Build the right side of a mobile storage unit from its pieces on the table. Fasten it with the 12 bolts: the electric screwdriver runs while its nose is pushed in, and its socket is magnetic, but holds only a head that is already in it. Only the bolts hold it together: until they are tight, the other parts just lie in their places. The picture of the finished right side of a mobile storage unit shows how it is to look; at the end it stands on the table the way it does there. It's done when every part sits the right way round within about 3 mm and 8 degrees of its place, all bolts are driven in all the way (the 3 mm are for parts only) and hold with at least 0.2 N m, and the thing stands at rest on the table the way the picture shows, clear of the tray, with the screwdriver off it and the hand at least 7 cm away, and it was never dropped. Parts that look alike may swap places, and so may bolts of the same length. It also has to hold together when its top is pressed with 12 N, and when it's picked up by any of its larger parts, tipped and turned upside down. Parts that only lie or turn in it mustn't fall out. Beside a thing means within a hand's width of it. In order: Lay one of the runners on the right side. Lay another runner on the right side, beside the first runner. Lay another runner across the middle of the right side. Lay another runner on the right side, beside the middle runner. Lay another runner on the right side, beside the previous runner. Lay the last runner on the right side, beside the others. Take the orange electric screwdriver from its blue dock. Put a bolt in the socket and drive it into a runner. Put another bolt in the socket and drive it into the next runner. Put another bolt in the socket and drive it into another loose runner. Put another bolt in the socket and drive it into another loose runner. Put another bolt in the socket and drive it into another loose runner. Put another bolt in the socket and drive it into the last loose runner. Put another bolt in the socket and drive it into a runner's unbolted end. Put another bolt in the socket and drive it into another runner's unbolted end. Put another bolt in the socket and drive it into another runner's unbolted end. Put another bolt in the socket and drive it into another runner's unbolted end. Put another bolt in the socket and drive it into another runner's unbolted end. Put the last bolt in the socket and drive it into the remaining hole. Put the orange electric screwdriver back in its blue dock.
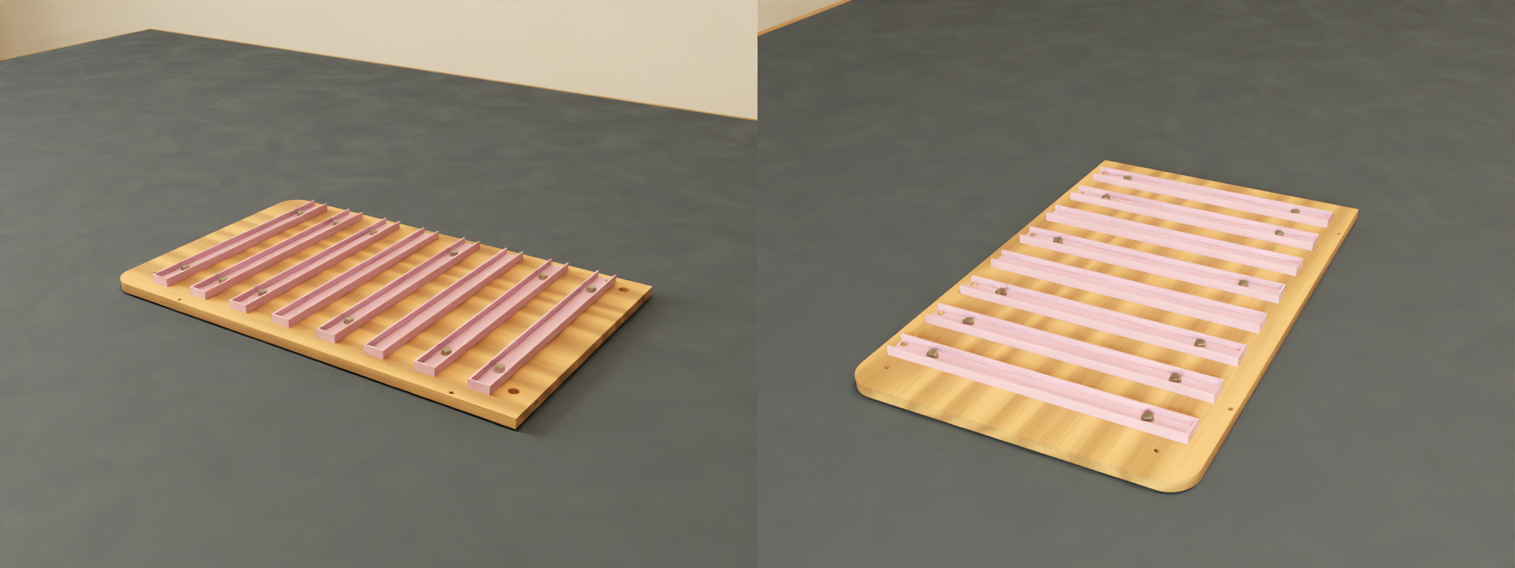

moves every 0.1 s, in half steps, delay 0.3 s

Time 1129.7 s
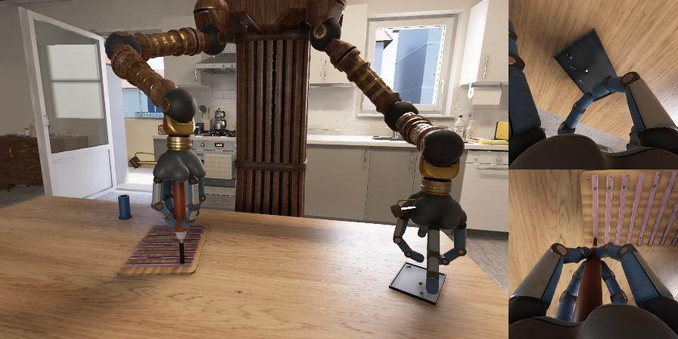C511 R454569423498600495569505572022t500480679i521500678m501521677r479501678e394453498 L606590411500600500410500544005t500512663i645500658m500488663r354500657e631504512

Ri459501469
hold
Rr539498470
hold
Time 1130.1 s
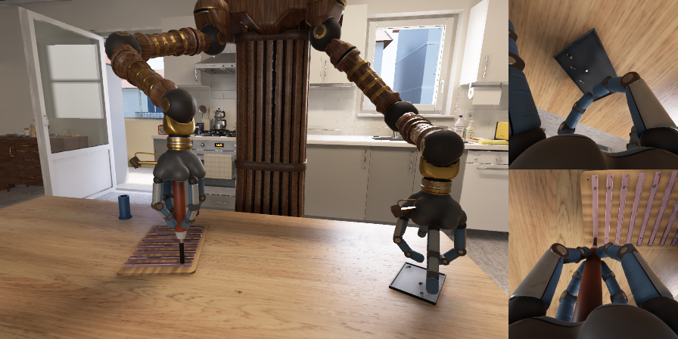C511 R454569423498600495569505572022t500480679i521500678m501521677r479501678e394453498 L606590411500600500410500544005t500512663i645500658m500488663r354500657e631504512

hold
hold
hold
hold
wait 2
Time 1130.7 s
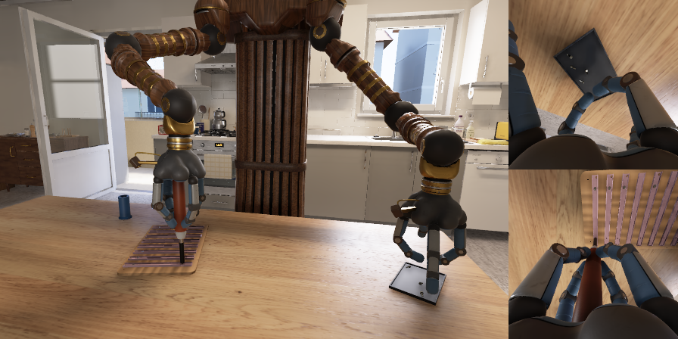C511 R454569423498600495569505572022t500480679i521500678m501521677r479501677e394453498 L606590411500600500410500544005t500512663i645500658m500488663r354500657e631504512

R500500502 L498498502500502500500
R500506504 L498498500500506500500
R500508504 L498500498500516500500
R498508504 L498504496500524500500e504486482
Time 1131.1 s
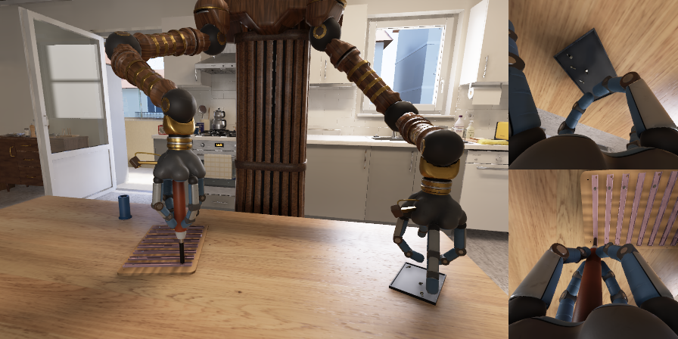C511 R454569423498600495569505572022t500480679i521500678m501521677r479501677e394453498 L605590411500600500410500544005t500512663i645500658m500488663r354500657e631504512

R498510504 L498506496500528500500
R498510504r539498471 L496506496500532500500
R497510506 L496506496500532500500
R497512506 L497506494498532500500
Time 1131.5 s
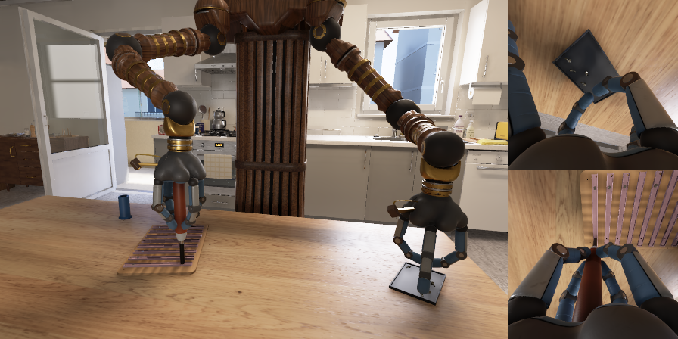C511 R454570423498600495569505572022t500480679i521500678m501521677r479501677e394454498 L605592410500600500419500559005t500512663i645500658m500488663r354500657e632502510

R497514506m500459468 L499506494498530500500
R499518506 L498504496500528500500e500484482
R499520506t501528482 L498502496500520500500
R499522506t500530480m499461472r538499471 L498502498500512500500
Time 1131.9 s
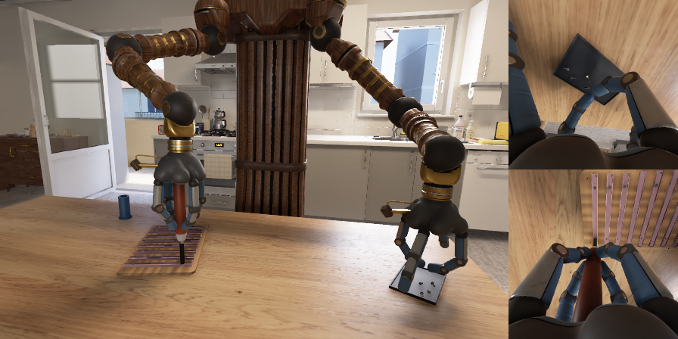C511 R454570423498600494569505572022t500480679i521500678m501521677r479501677e394454498 L605594409500600500436500577005t500512663i645500658m500488663r354500657e632500508

R497524506 L498500500500506500500
R499526506
R499528508500500500500
R499532508r538499472
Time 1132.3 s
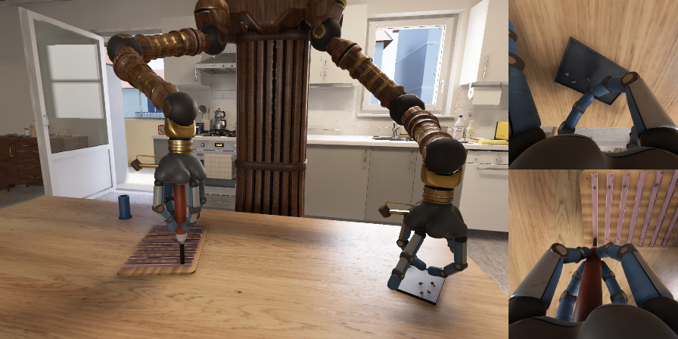C511 R454571423498600494569506572022t500480679i521500678m501521677r479501677e395455498 L605594408500600500445500584005t500512663i645500658m500488663r354500657e632498506

R499534508
R497536508
R497538508
R497540510
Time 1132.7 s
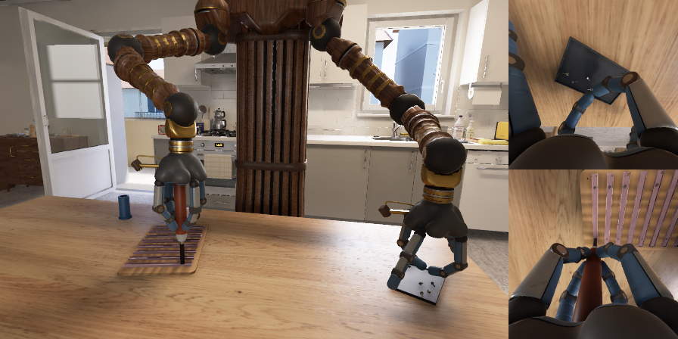C511 R454571423497600494569506572022t500480679i521499678m501521677r479501677e395455498 L605594408500600500445500584005t500512663i645500658m500488663r354500657e632498506

R497542510
R497544510
R499546510
R499550510
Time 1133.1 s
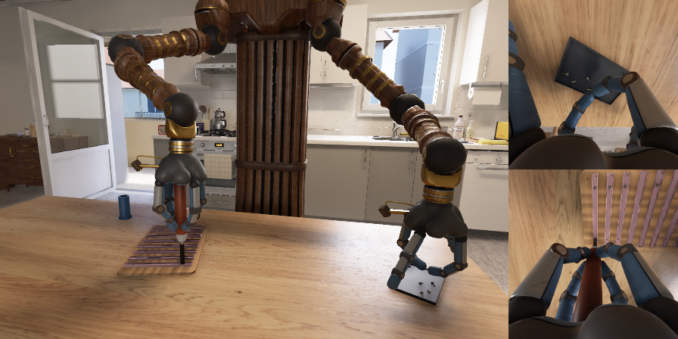C511 R454571423497600494569506572022t500480678i521500678m501521677r479501677e395455498 L605594408500600500445500584005t500512663i645500658m500488663r354500657e632498506

hold
hold
R497550510
hold
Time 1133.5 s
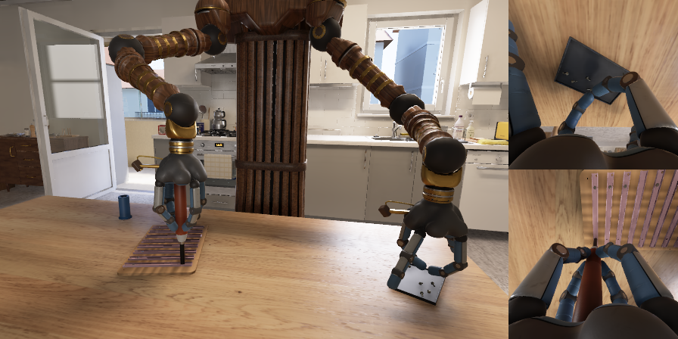C511 R454571423497600494569507572022t500480678i521499678m501521677r480501677e395456498 L605594408500600500445500583005t500512663i645500658m500488663r354500657e632498505

R497550512
hold
R499550512
hold
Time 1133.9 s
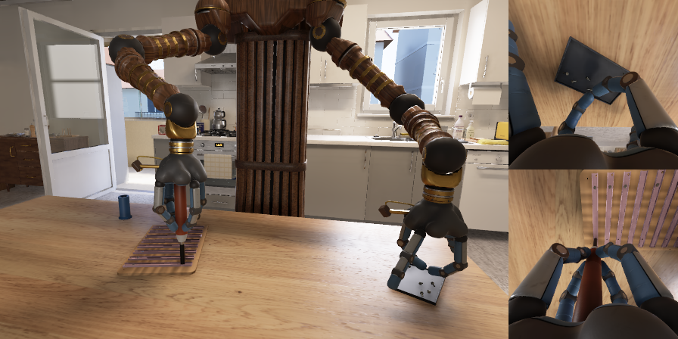C511 R454571423497600494569506572022t500480678i521499678m501521677r479501677e395456498 L605594408500600500445500584005t500512663i645500658m500488663r354500657e632498505

Ri459501470
R497550510
Re514524499
hold
